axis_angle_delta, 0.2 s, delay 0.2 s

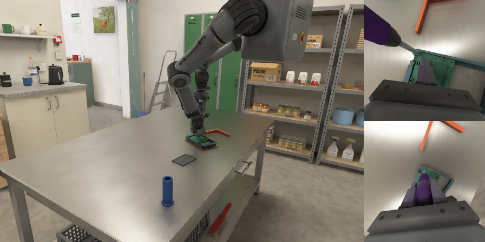R 458 -130 194, 0 0 -100, -95 -30 1, 34. L 436 -94 42, 33 -58 -74, -88 10 -47, 0. Base. Camera -387 1042 561, 62 -73 -29, -76 -65 3

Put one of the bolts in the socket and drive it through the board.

right position: 0.0 0.0 0.5; rotation: 0.42 -0.80 -0.44 0.1; gripper: 2.4
left position: -0.1 0.0 -0.2
